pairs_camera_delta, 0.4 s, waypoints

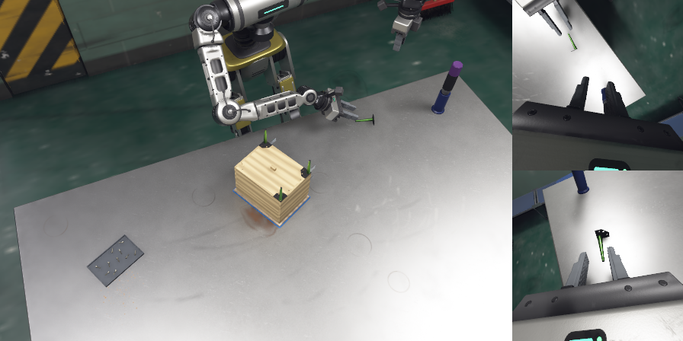R 353 -211 1773, 86 23 45, 8 82 -57, 34. L 473 -420 1612, 1 56 83, 54 -70 47, 30. Base. Camera 2148, -1 -57 -82

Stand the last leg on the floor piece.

R: position x=+42 y=+21 z=+26 rotation rx=-0.3 ry=+0.6 rz=+0.5 | L: position x=+0 y=+0 z=+0 | base forward=+0 left=+0 turn_left=+0.0
